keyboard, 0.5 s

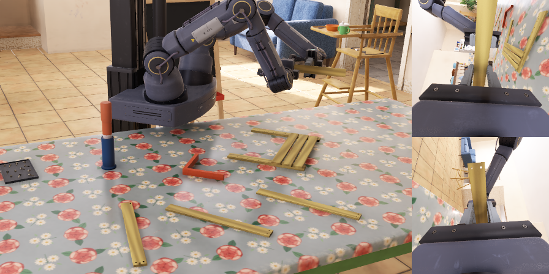R 343 465 1994, 33 0 95, 0 -100 0, 30. L 407 466 1993, -33 0 -94, 0 100 1, 30. Base. Camera 1446, 1 36 93, 100 -2 0

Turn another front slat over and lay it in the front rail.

R> x9 L> z16
